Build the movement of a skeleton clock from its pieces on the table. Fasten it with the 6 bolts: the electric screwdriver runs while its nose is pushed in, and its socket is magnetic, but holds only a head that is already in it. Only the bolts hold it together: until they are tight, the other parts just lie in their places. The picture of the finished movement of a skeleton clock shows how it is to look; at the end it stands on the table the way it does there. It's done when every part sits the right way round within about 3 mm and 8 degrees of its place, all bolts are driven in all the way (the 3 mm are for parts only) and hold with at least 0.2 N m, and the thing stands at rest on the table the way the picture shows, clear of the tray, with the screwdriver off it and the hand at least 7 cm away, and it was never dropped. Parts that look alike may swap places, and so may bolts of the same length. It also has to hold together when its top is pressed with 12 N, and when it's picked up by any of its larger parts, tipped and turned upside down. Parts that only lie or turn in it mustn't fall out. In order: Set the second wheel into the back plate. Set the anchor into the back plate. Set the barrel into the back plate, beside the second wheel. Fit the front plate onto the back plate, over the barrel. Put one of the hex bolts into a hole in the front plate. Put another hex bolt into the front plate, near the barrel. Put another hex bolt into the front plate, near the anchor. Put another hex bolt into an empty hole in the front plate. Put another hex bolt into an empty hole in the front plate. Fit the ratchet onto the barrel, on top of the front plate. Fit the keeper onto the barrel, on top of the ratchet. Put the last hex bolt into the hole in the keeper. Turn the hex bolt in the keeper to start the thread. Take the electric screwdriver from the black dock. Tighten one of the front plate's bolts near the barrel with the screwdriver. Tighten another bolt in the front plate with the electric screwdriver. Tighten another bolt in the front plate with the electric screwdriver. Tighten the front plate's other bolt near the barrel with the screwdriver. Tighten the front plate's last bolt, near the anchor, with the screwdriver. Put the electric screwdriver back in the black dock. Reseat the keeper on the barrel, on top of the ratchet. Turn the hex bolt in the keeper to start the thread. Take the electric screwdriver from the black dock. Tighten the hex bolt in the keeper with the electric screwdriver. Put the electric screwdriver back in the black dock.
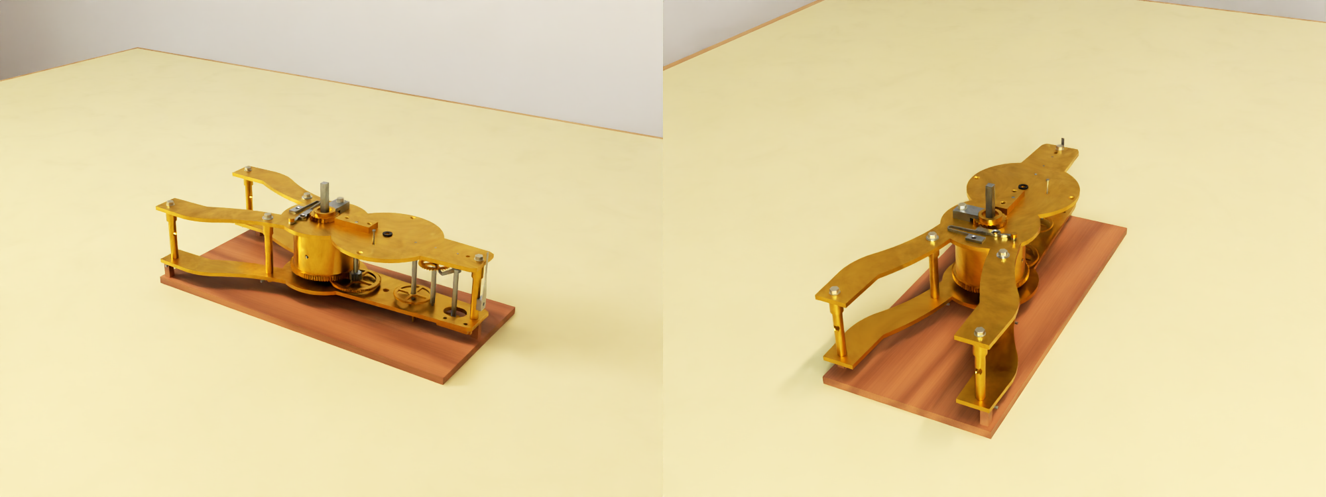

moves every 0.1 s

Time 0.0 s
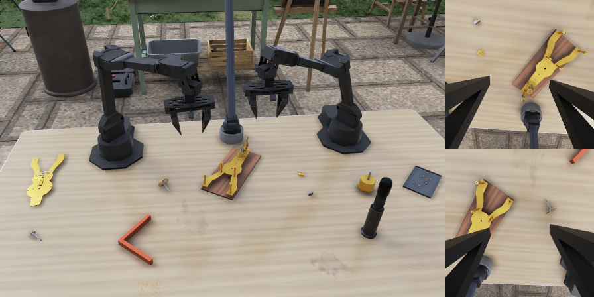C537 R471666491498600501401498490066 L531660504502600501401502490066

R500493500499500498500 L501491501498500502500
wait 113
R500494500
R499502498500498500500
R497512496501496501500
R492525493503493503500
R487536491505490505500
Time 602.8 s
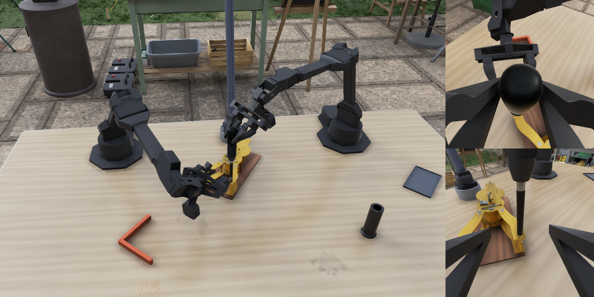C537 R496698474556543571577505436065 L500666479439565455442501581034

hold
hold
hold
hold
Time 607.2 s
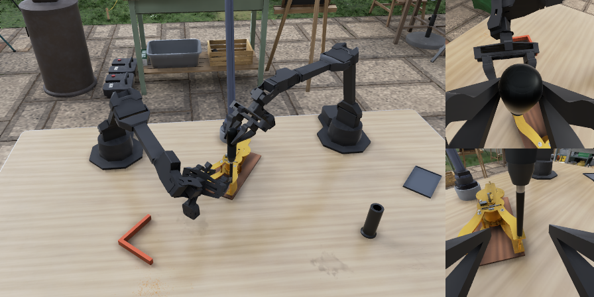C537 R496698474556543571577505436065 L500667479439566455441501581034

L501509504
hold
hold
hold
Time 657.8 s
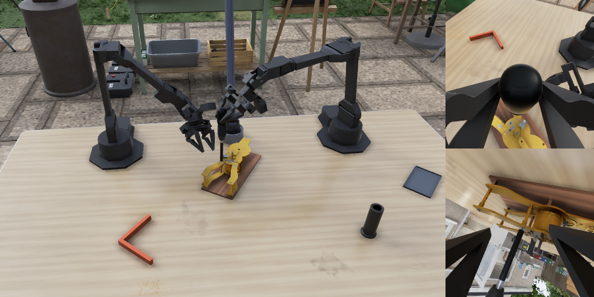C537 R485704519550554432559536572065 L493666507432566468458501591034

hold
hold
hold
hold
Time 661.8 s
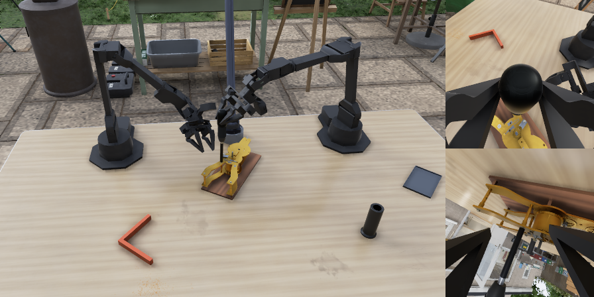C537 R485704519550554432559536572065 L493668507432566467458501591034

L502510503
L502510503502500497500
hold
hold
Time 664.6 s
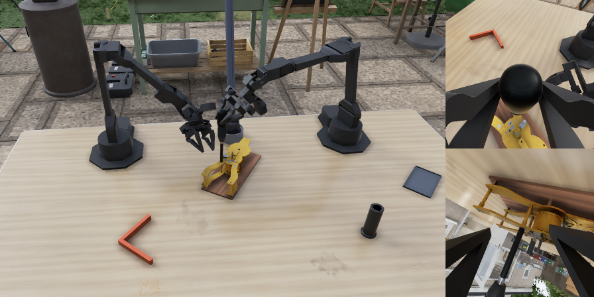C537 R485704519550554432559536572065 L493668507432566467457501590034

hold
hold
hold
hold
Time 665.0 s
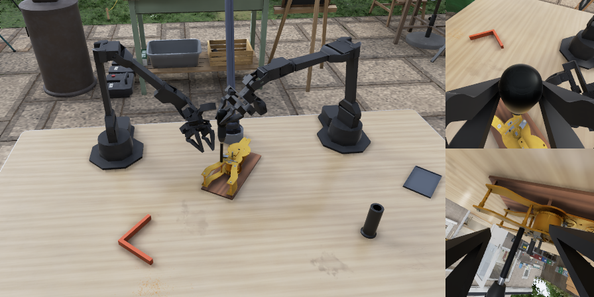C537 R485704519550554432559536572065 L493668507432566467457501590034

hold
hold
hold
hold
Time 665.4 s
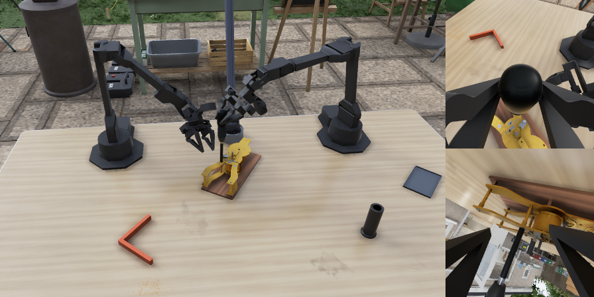C537 R485704519550554432559536572065 L493668507432566467457501590034

hold
hold
hold
L501500502501500499500
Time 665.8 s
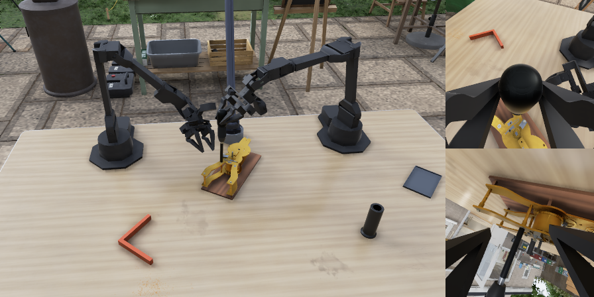C537 R485704519550554432559536572065 L493668507432566467457501590034

L499485501499500503500
L498470500497500506500
L498457500496501508500
L498450500495501509500
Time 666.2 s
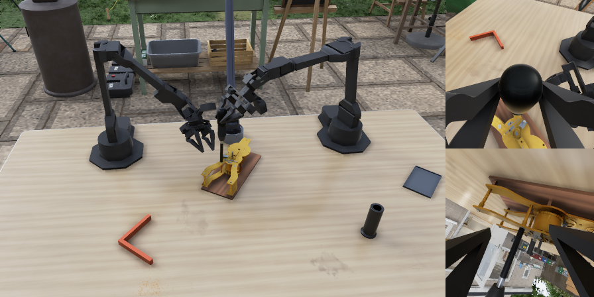C537 R485704519550554432559536572065 L493667507432566467458501591034

L499447500
L502449503496500508500
L506454508497501506500
L510457515498502504500
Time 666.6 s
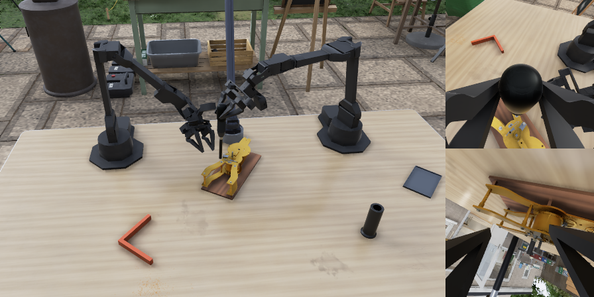C537 R485704519550554432559536572065 L492662507431565467458502591034

L514460523498503504500
L514464527498504504500
L513472525
L510481519498503504500
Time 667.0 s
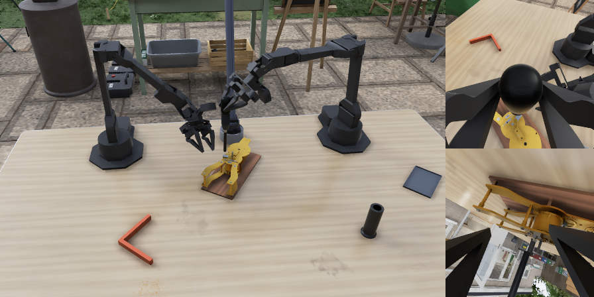C537 R485704519550554432559536572065 L496658513431566469460502592034

L507486511
L504484506
hold
hold
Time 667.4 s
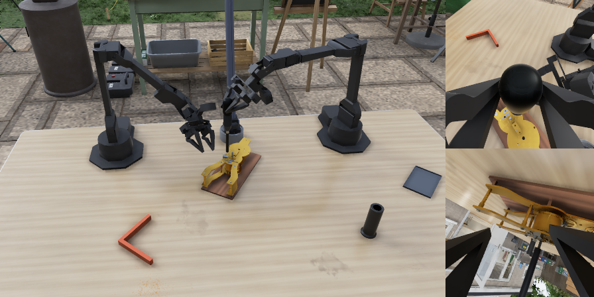C537 R485704519550554432559536572065 L497662515432567470461502592034

hold
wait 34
L501471503
L501466502497500507500
L501463502
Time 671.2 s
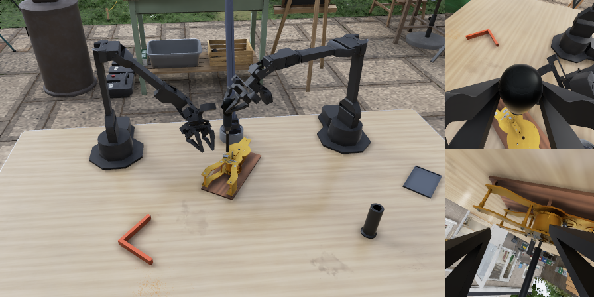C537 R485704519550554432559536572065 L497662515432567470461502592034

L500460502
L500459502
R503495501 L500459503497501507500
R505495503498497500500 L501456504
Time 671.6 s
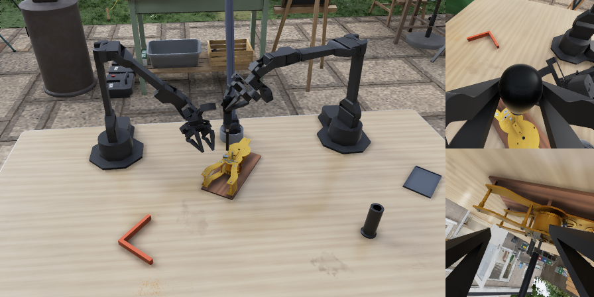C537 R485704519550554432559536572065 L497659515432567470461502592034

R507494505496495501500 L503452506
R511493509493491503500 L507452513497502506500
R514492513491487505500 L513454521498503506500
R518490517487482507500 L519456533498505506500
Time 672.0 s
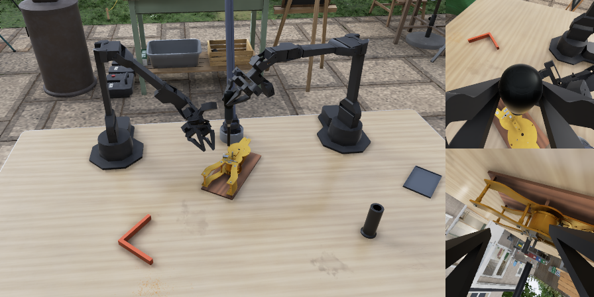C537 R486704520553552433552543574065 L498654517432567470462502592034

R521489520484478508500 L526461544498507506500
R523488523482476509500 L532473551498508505500
R523488526480474510500 L536484555499509505500
R523488528479474511500 L536495552499509505500
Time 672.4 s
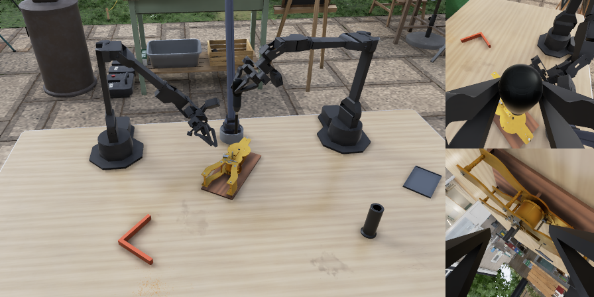C537 R491703526562548438527562574065 L506650530429567476469502595034

R522488529478474510500 L534504545499508505500
R521489531477474509500 L527510534499506505500
R520489532477474509500 L520512524
R519490533476474509500 L512509514499502505500
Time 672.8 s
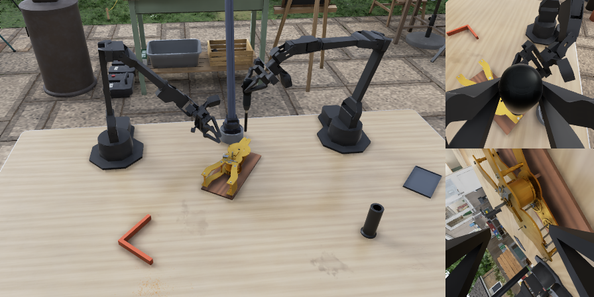C537 R496701534573542446498580560065 L515658542428567481476502597034

R518490533476474508500 L507503507
R517490534476475507500 L503496504
R516491535476475507500
R515491536476476506500
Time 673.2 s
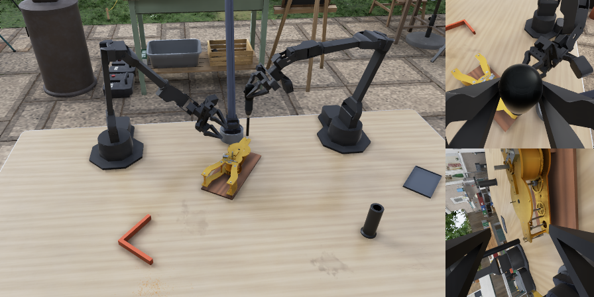C537 R500700544581538456475591533065 L517663543428567481477502597034

R514491535477477505500
R512491532479479504500
R510492528482482502500
R509492522486486501500
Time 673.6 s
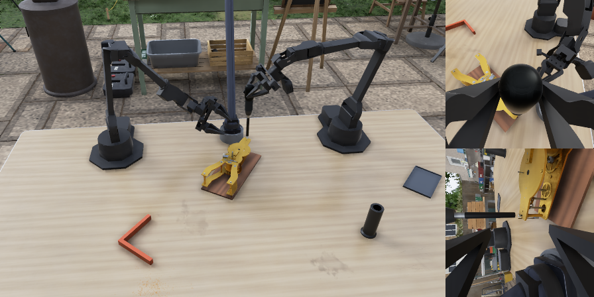C537 R503700553588535467464593503065 L517663543428567481477502597034

R507492517490490500500
R506492512
hold
R505492506499498498500
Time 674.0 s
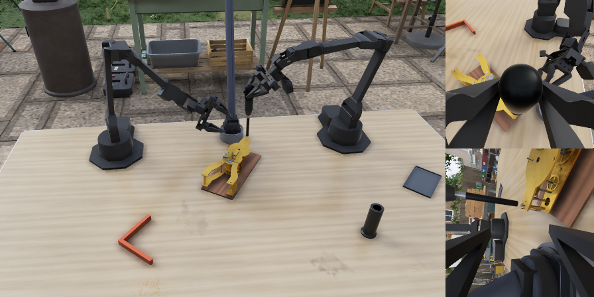C537 R504700556589534471462592492065 L517663543428567481477502597034

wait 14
R504493504
hold
hold
hold
hold
hold
hold
hold
L500484503
L500485503
L501486504
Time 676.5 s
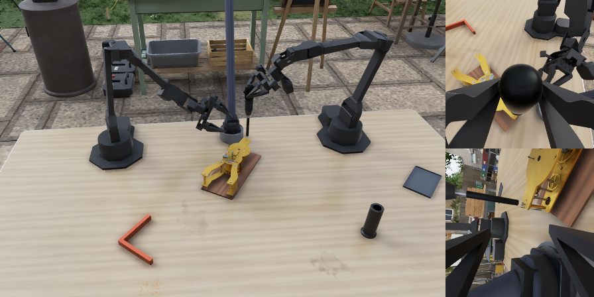C537 R504700556589534471462592492065 L517663544428567481477502597034

hold
hold
L500484503
hold
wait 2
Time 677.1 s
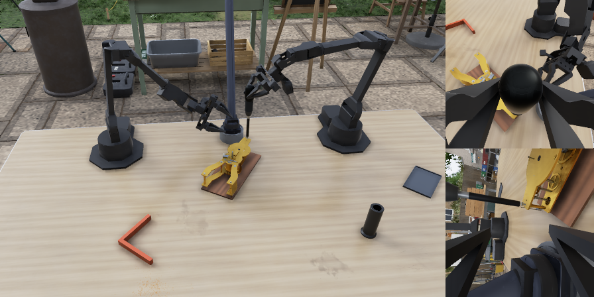C537 R504700557589534471462592492065 L517664544428567481477502597034

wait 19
L500484503
L500485503
L500487503
L500487503
L500487502
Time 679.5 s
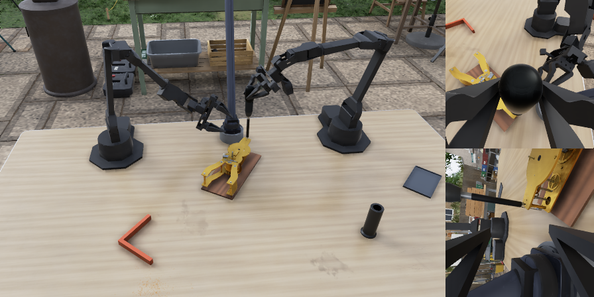C537 R504700557589534471462592492065 L517665544428567481477502597034

L500487502
hold
L500487502
hold
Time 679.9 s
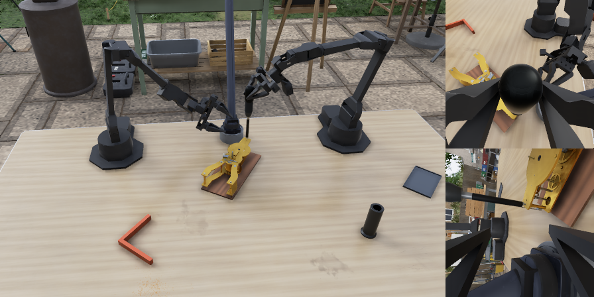C537 R504700557590534471462592492065 L517665544427566481477502597034

hold
hold
hold
hold
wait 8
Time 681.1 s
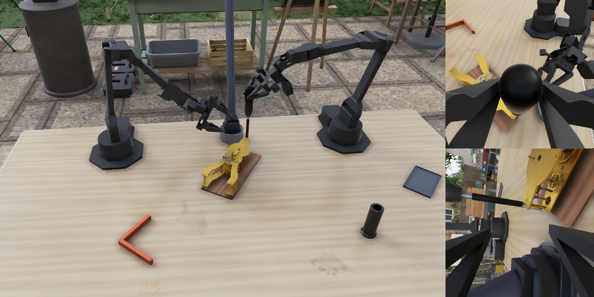C537 R504700557590534471462592492065 L517665544427566481477502597034

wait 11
L500489500499500503500
L501492497499500502500
L501492496
L502491496
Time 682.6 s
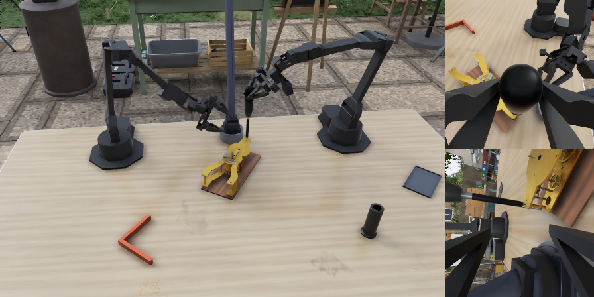C537 R504700557590534471462592492065 L517665544427566481477502597034

hold
L503490495
L503489495498499503500
hold
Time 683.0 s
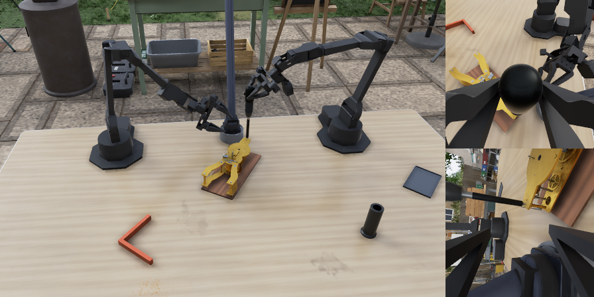C537 R504700557590534471462592492065 L517665544427566481477502597034

hold
hold
L502488497499500503500
L502488498
hold
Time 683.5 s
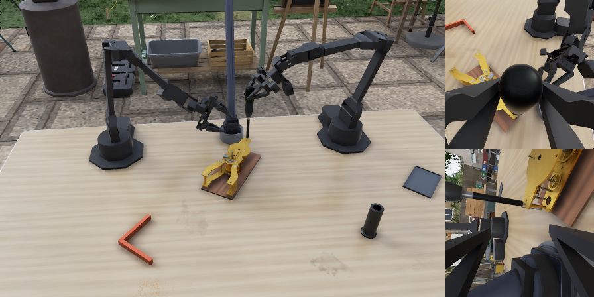C537 R504700557590534471462592492065 L518665544427566481477502597034

hold
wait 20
L501489498
L501493498500499502500
L501499499501499501500
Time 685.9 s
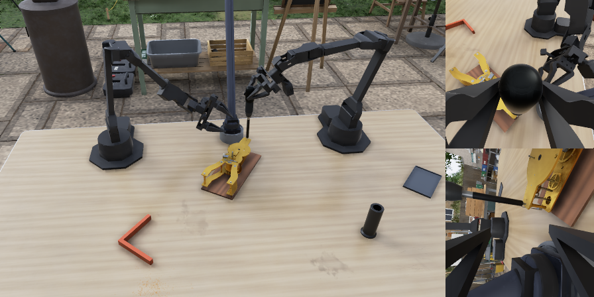C537 R504700557590534471462592491065 L518665544427566481477502597034

L501503500501499499500
L501506501
L502508501501499497500
L502511502501500497500
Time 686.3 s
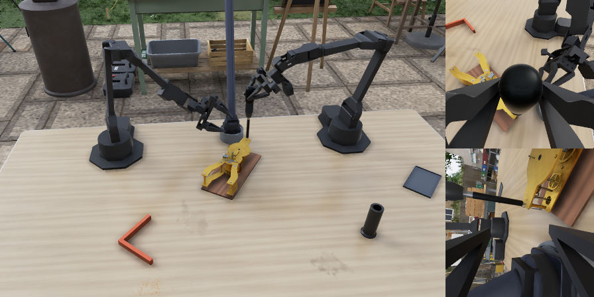C537 R504700557590534471462592491065 L518666544427566481476501597034

L503511503
hold
hold
R503493503 L502508503501501497500
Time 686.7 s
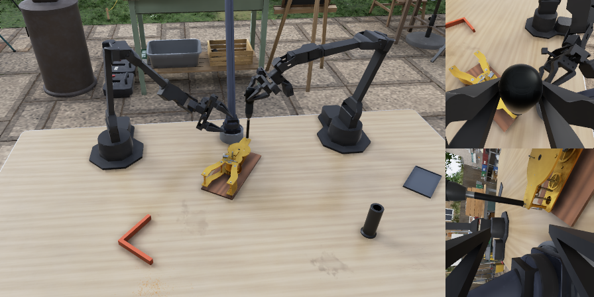C537 R504700557590534471462592491065 L518666544427566481476502597034

hold
hold
hold
hold
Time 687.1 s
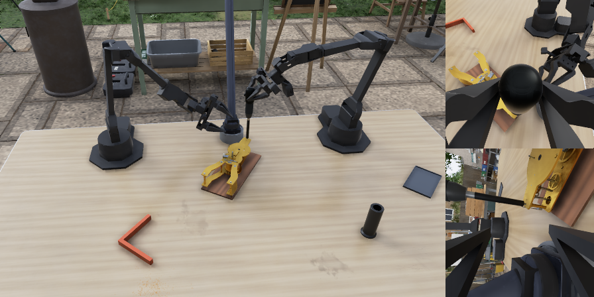C537 R504700557590534471462592491065 L518666544427566481477502597034

hold
hold
hold
hold
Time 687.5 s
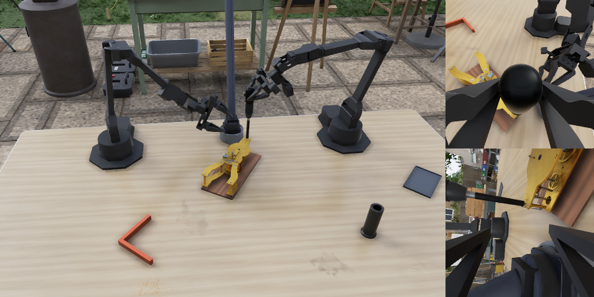C537 R504700557590534471462592491065 L518667544427566481477502597034

hold
hold
hold
hold
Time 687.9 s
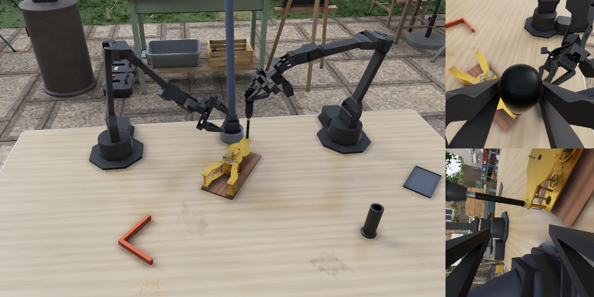C537 R504700557590534471462592491065 L518667544427566481477502597034

hold
hold
hold
hold
hold
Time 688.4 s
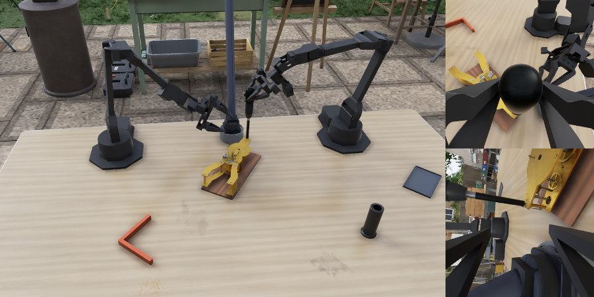C537 R504700557590534471462592491065 L518667544427566481477502597034

hold
hold
hold
hold
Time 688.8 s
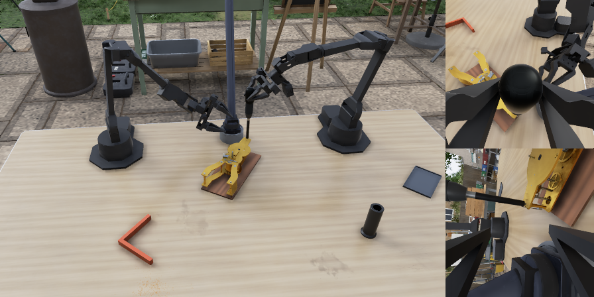C537 R504700557590534471462592491065 L518667544427566481477502597034

L502508503
hold
L502509503
hold
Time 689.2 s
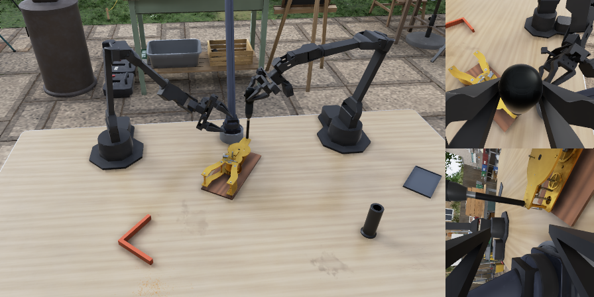C537 R504700557590534471462592491065 L518667544427566481477502597034

hold
hold
L502509503
hold
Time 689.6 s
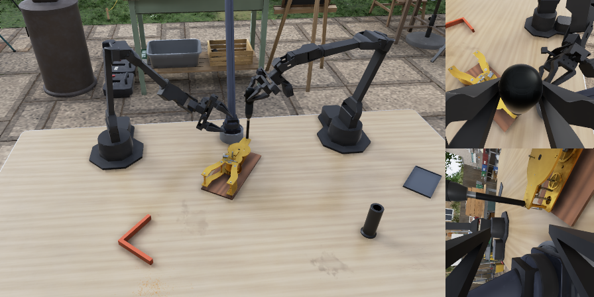C537 R504700557590534471462592491065 L518667544427566481477502597034

L502509503
hold
L502509503
hold
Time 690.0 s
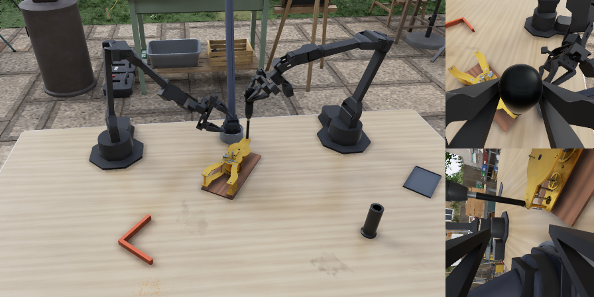C537 R504700557590534471462592491065 L518667544427566481477502597034

L502509503
hold
L502510503
hold
